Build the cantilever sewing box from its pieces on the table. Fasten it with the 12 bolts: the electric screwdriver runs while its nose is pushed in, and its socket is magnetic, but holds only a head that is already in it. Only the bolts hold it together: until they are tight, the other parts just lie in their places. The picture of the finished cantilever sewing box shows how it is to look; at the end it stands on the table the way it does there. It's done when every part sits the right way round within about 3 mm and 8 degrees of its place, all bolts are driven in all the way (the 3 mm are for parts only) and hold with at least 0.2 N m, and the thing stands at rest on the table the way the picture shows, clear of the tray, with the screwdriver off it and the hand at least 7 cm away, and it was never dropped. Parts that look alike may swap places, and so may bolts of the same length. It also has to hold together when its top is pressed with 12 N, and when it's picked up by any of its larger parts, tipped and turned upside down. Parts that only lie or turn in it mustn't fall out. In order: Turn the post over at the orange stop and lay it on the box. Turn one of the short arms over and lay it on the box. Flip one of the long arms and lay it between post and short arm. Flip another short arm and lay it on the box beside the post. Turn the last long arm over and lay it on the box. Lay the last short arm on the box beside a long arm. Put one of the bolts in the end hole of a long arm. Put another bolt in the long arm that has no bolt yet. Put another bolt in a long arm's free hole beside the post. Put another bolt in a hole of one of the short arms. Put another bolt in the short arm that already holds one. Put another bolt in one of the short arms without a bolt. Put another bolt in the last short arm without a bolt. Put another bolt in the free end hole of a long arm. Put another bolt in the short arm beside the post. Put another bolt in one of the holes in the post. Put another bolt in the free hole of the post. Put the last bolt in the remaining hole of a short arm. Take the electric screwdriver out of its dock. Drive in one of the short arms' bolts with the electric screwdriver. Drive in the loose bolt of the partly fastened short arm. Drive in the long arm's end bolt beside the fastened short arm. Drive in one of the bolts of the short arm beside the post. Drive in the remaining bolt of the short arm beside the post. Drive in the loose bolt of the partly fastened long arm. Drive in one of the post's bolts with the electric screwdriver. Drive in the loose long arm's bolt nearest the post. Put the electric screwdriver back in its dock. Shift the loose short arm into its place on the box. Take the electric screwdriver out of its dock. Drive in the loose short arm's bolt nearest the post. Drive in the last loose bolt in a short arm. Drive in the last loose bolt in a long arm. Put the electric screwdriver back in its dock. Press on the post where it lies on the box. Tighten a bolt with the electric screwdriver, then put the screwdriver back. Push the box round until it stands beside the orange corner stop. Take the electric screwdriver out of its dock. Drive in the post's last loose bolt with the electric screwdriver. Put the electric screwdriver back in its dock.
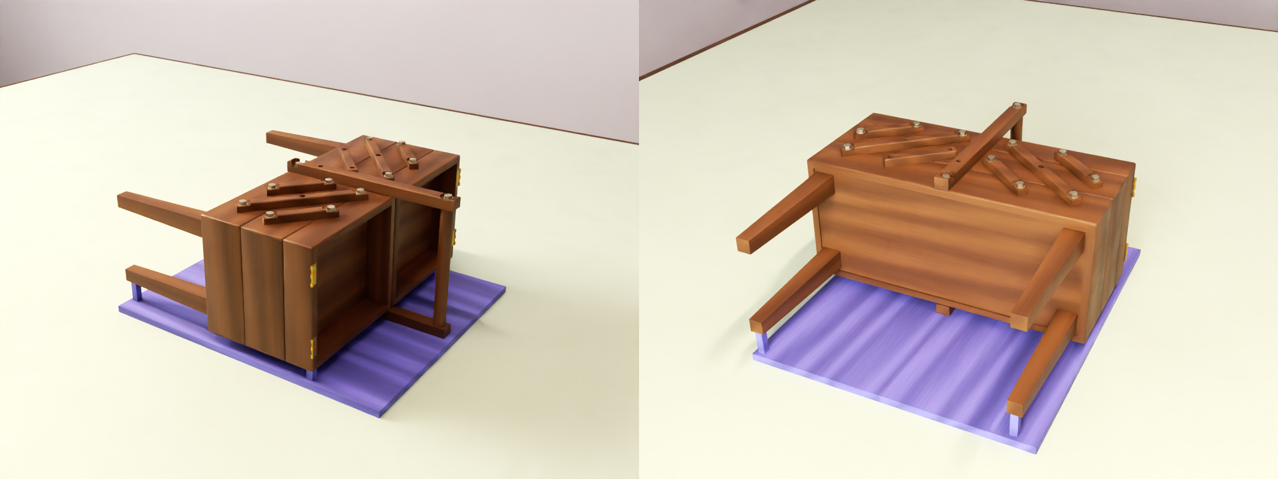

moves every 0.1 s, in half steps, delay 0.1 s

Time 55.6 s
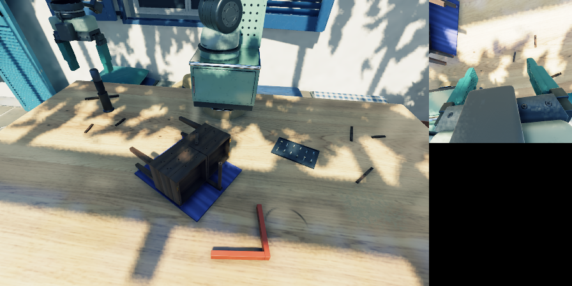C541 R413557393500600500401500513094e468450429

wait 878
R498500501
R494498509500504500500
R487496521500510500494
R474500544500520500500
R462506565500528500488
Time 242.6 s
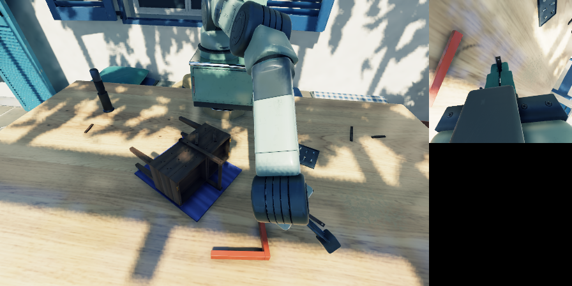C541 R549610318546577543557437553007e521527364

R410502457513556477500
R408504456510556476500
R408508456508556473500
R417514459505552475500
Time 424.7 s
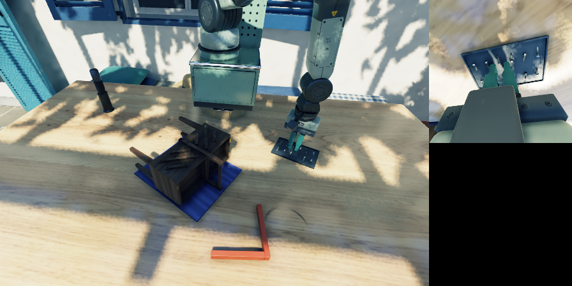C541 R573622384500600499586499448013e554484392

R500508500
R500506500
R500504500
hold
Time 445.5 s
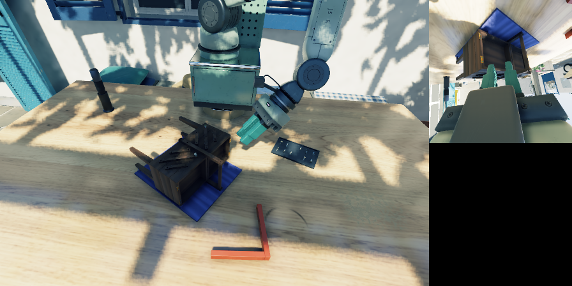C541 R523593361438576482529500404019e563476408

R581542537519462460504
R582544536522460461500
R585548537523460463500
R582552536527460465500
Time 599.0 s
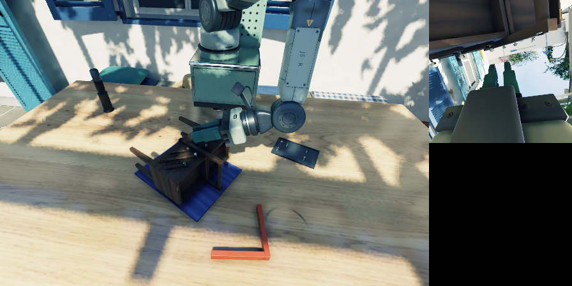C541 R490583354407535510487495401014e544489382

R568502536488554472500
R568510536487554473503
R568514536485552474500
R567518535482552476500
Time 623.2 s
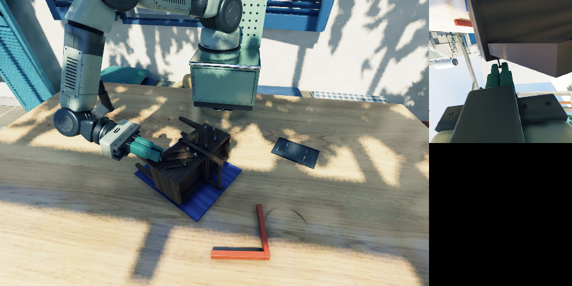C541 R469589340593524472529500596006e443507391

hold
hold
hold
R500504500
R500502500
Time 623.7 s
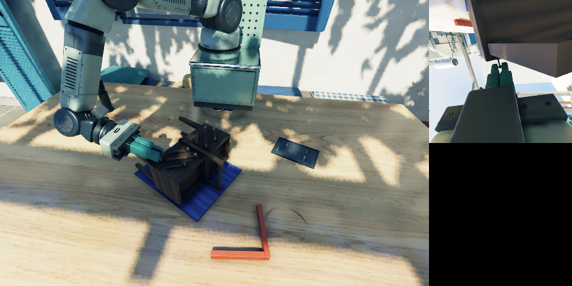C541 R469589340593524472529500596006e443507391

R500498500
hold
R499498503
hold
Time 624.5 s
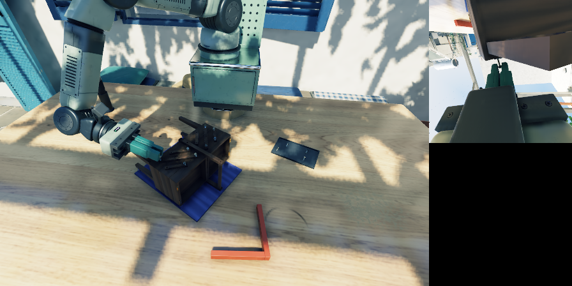C541 R468589340593525472529500596006e444507391

R500504500
R499504498
hold
hold
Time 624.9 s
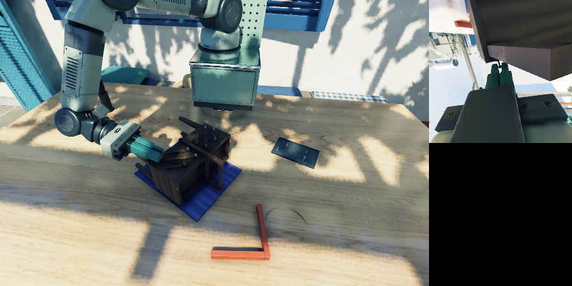C541 R469590340593525472529500596006e443507391

R500500500
hold
hold
hold
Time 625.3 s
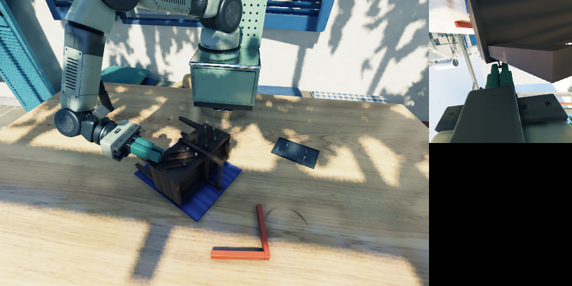C541 R469590340593525472529500596006e443508391

hold
hold
hold
hold
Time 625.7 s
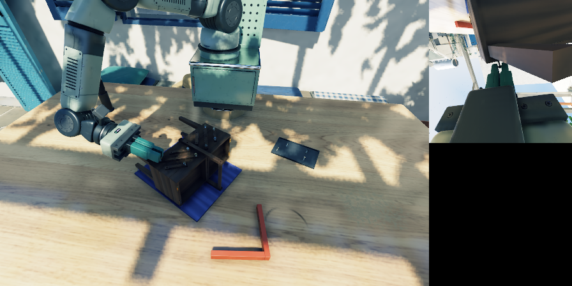C541 R469590340593525472529500596006e443508391

hold
hold
hold
hold
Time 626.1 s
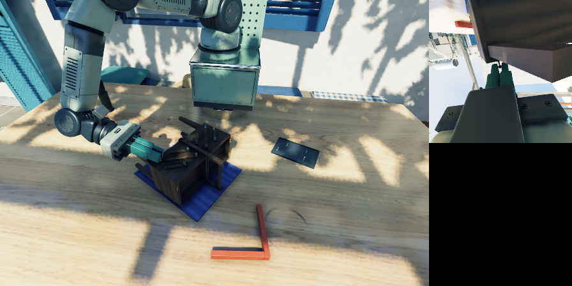C541 R469590340593525472529500596006e443508391

hold
hold
hold
hold
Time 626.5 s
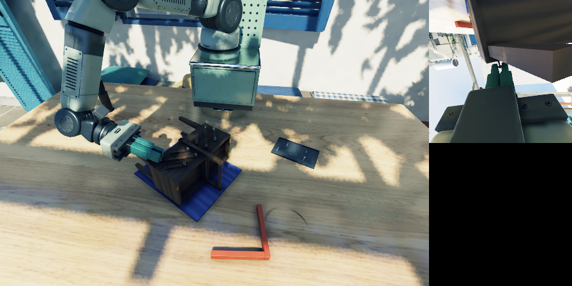C541 R469590340593525472529500596006e443508391

hold
hold
hold
hold
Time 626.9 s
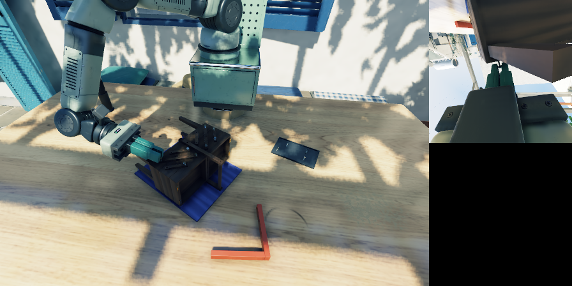C541 R469590340593525472529500596006e443508391

hold
hold
hold
hold
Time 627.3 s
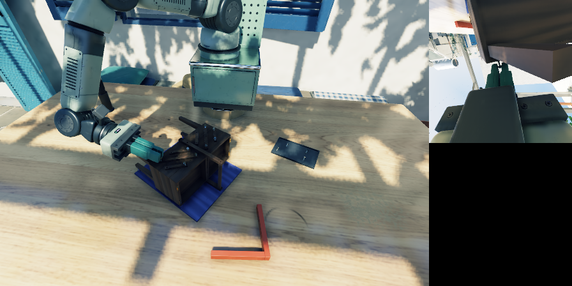C541 R469590340593525472529500596006e443508391

hold
hold
hold
hold
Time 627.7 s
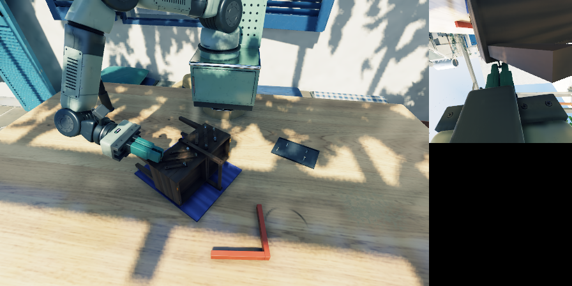C541 R469590340593525472529500596006e443508391

hold
hold
hold
hold
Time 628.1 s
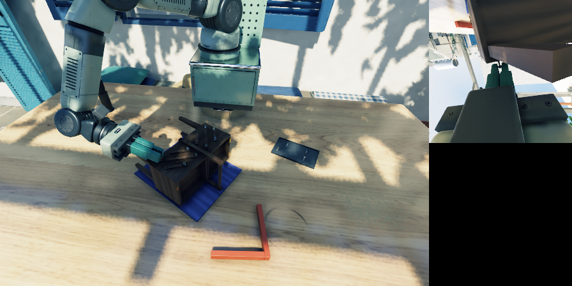C541 R469590340593525472529500596006e443508391

hold
hold
hold
R500500500500500500515
R500500500500500500504
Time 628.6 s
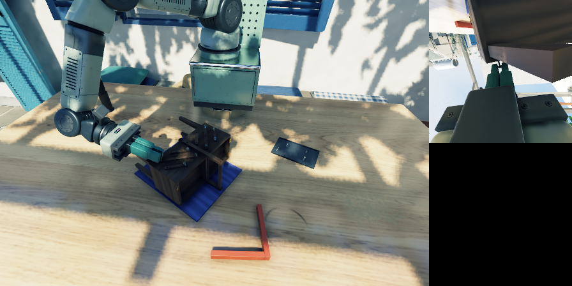C541 R469590340593525472529500596006e443508391

hold
hold
hold
hold
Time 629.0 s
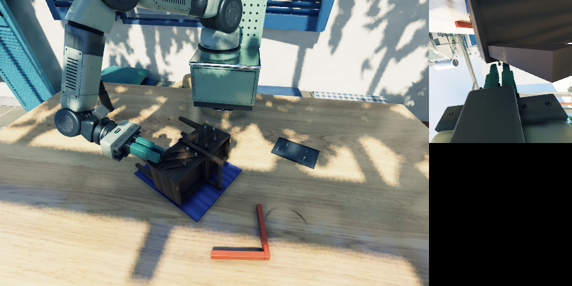C541 R469590340593525472529500596010e443508391

hold
R500498500
R500496500
R500492500
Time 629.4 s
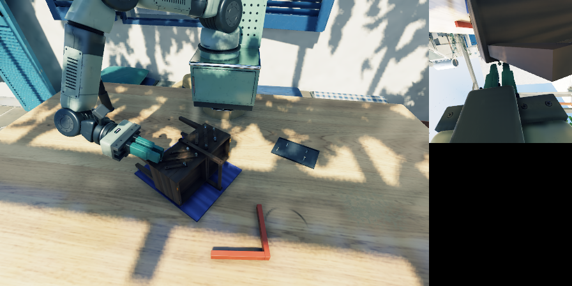C541 R469590340593525472529500596010e443507391

R500488500
R507484503499498503500
R514482507502494506505
R536476517505488514500
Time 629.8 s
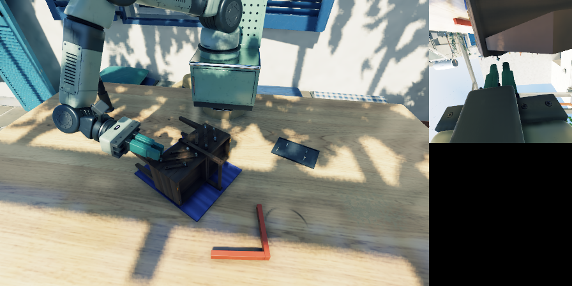C541 R469587340593526473528500596010e444505391

R559472530505480521503
R579476538505472528500
R588484544505468533500
R592494547504466534500
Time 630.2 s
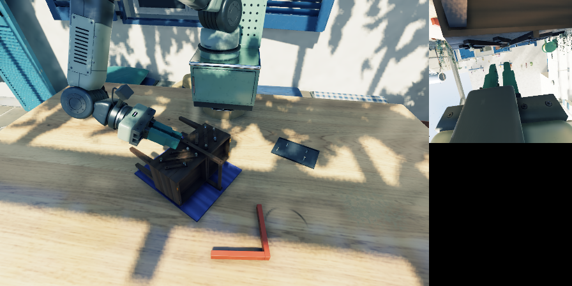C541 R482582346590541488513500599013e453491390

R593500548502466535503
R593508548500466536500
R595512547497464536503
R592516547496466534500
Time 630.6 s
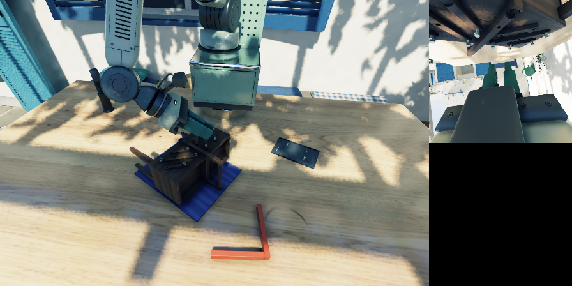C541 R501583356577563508490500599018e471477388

R588520544495468532500
R585524544492468532500
R585528544490468531500
R588530544487468531500
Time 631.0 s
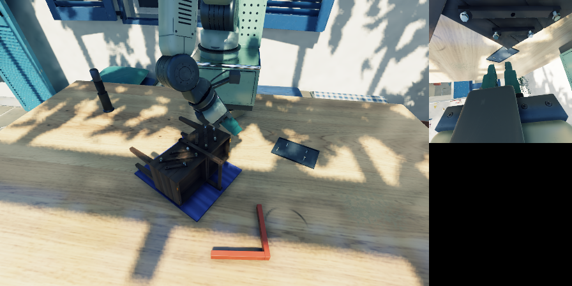C541 R520587366558579520466500594018e489468388

R584532542486470529504
R583534541486470526500
R585536539485470527505
R579540538484472526500
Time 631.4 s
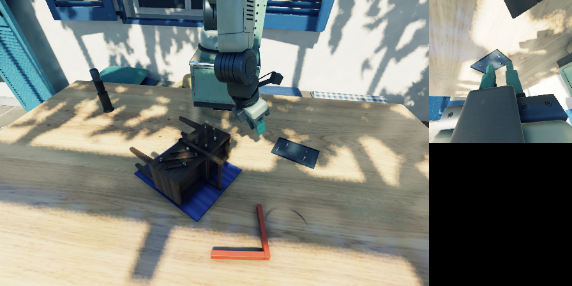C541 R538595375536591522447500584023e508465390

R578544541482472524500
R578550541481472522500
R576552538480472521500
R574554534479474519505
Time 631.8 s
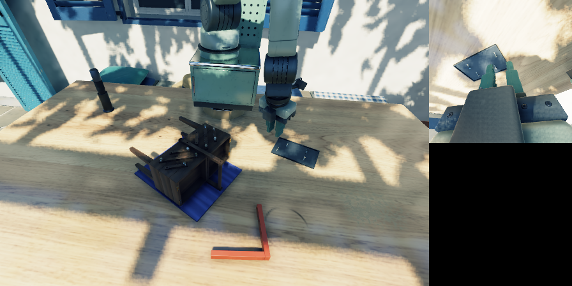C541 R554604383516598515431500572023e530467392

R570556535481474518503
R556554530483480514500
R546550525485484510500
R532540515490490507500
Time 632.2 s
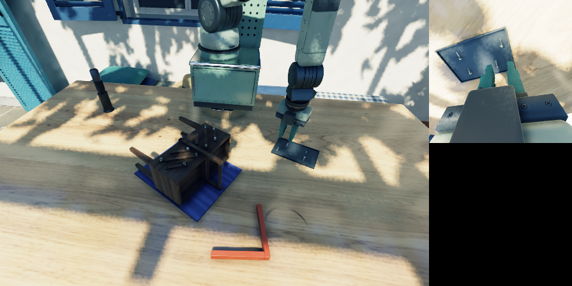C541 R567616390503600504420500560026e554475399

R518526509495494503500
R507512503
hold
hold
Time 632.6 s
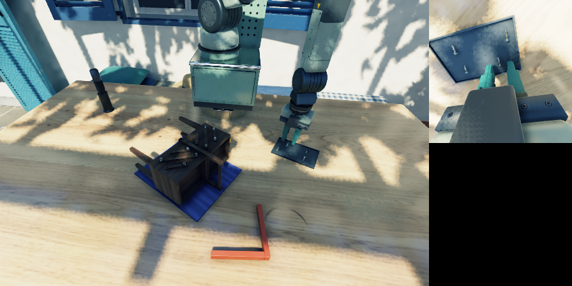C541 R570620391500600500417500557026e563481402

hold
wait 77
R500500500500500500495
R500502500
R500506500500500500487
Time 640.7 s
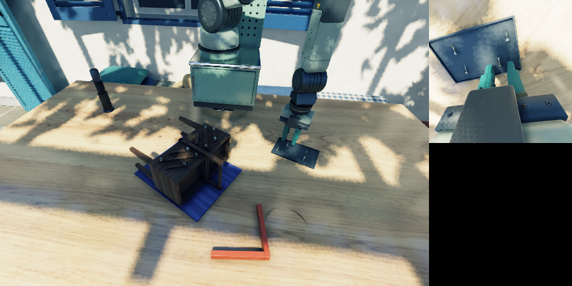C541 R570620391501600500418500557021e562481402

R502510499498502501500
R502512499
R500512500
R498510501
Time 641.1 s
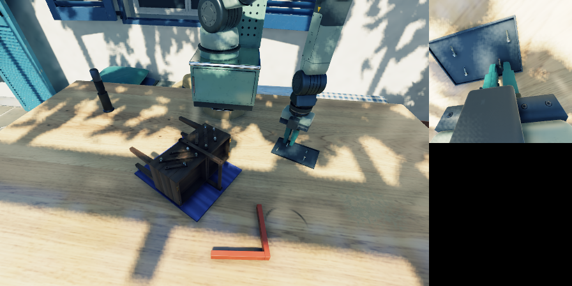C541 R571622391500600500418500557013e563482401

R500506500
R500504500
hold
R500502500
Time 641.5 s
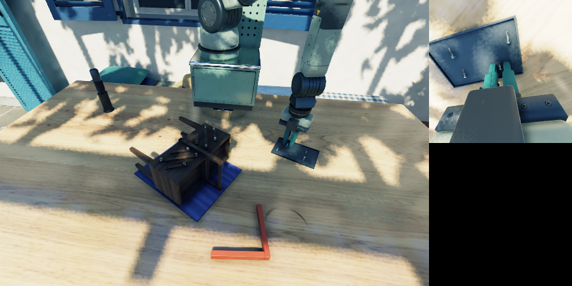C541 R570624391500600500418500557013e564484400

R500500500500500500487
hold
hold
hold
hold
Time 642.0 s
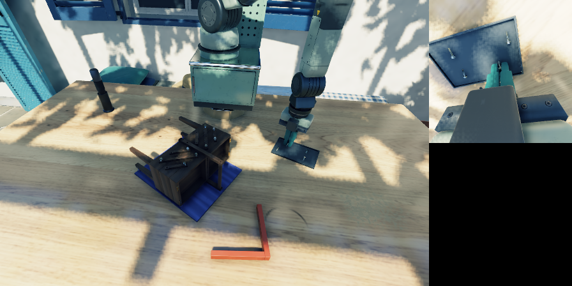C541 R570624391500600499418500557006e564484400

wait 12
R500498500
R500496500
R500492500
R500488500
R499482498502500499500
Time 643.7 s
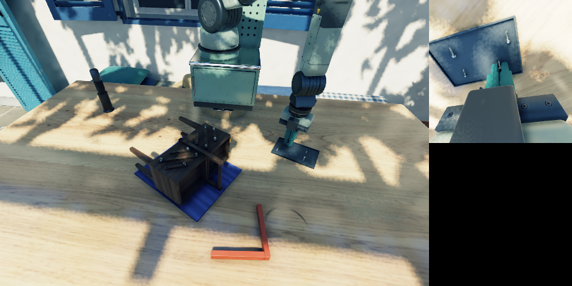C541 R571623391500600500418500557006e563483401

R493472497503498498500
R481452493505492497500
R469434487510486493500
R452426479516478492500
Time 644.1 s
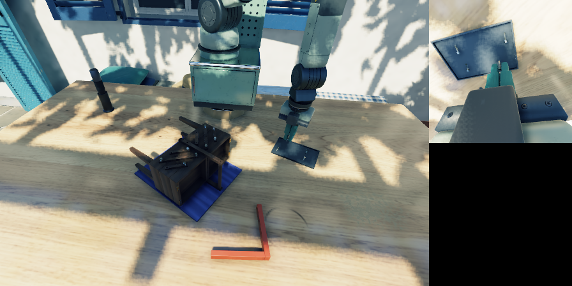C541 R568615390502600502416501554006e560478402

R438428472521472488500
R427438470525468488500
R422444466529466490500e414478473
R415450463532462490500
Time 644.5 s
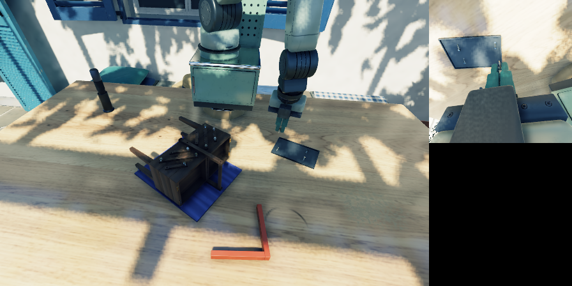C541 R555601385508598519407501536006e540466398

R411456461533460492500
R409462462534458494500
R405464460537458497500e468532459
R400468459539456500500
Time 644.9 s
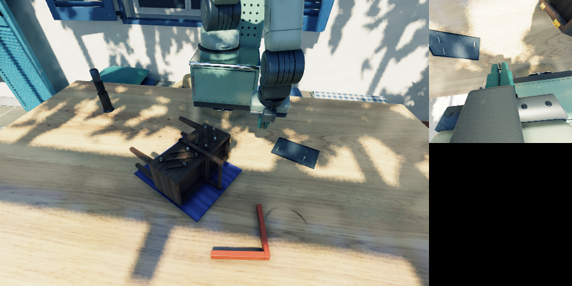C541 R536591377504590543400501508006e526466391

R399470457540454502500
R399474457539454505500
R398478456540454509500
R398482456538452513500
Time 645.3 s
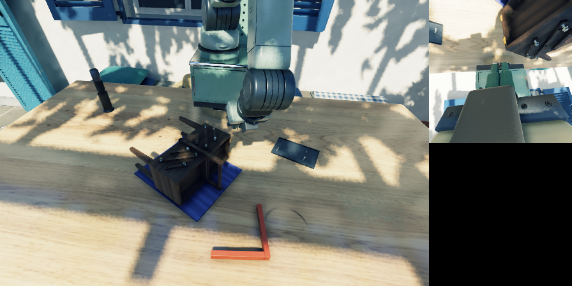C541 R515585368485575564403501477006e521476382

R397486454537452516500
R399490455535452520500
R398496456535452523500
R400504456534450525500
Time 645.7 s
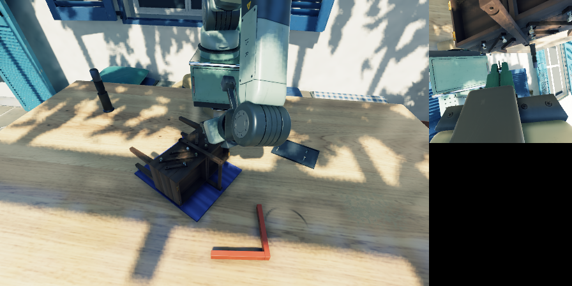C541 R494581358455553572416501446006e520489374

R407514459530454526500
R420524464523460523500
R438530472515470519500
R462530482511478512500
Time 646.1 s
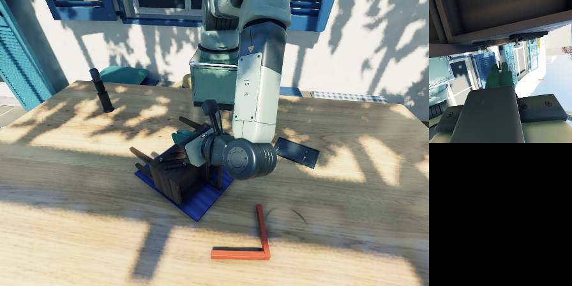C541 R475584351429530563434501425006e522504368

R483522490
R497514495
R499506498498498501500
hold
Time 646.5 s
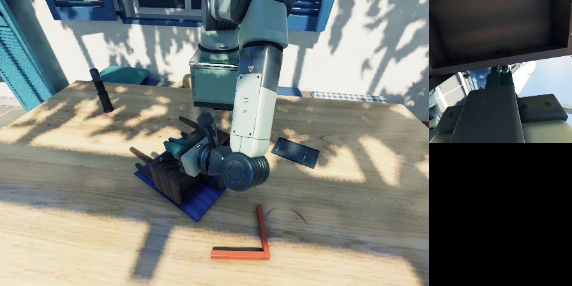C541 R472588349423526559439501421006e523511367

hold
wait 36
R500502500
R500504500
R500506500
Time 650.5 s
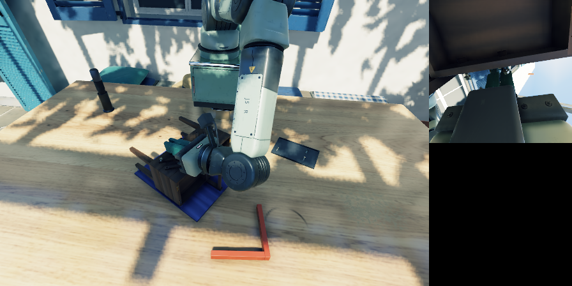C541 R472588349423525558440501420006e523511367

R499506498
R499506498
R500504500
R500504500
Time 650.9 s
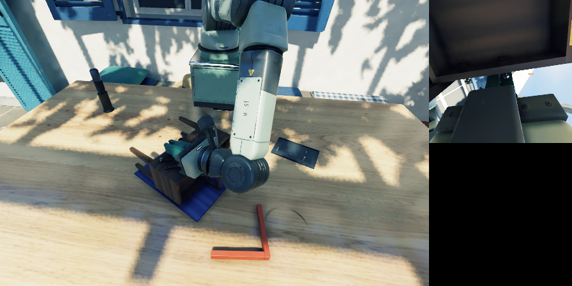C541 R472589349423525558440501420006e523512367

R500504500
R500504500
hold
R500504500
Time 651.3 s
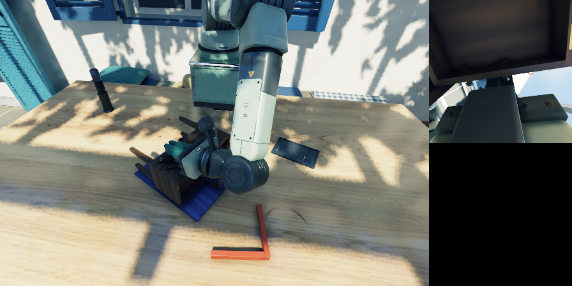C541 R472590349423525558440500420006e523513366

hold
hold
hold
hold
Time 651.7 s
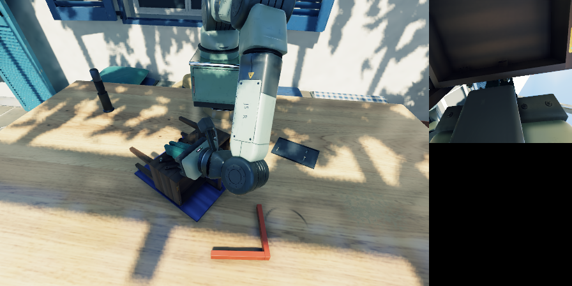C541 R472590349423525558440501420006e523513366

hold
hold
hold
hold
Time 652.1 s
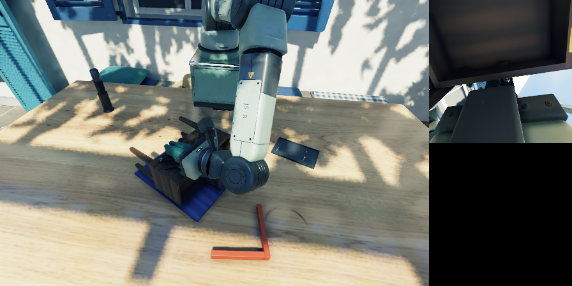C541 R472590349423525558440501420006e523513366

hold
hold
hold
hold
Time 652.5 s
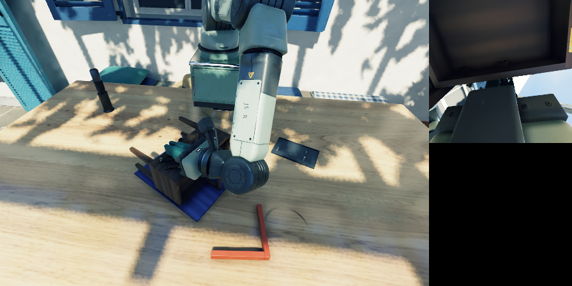C541 R472590349423525558440501420006e523513366

hold
hold
hold
hold
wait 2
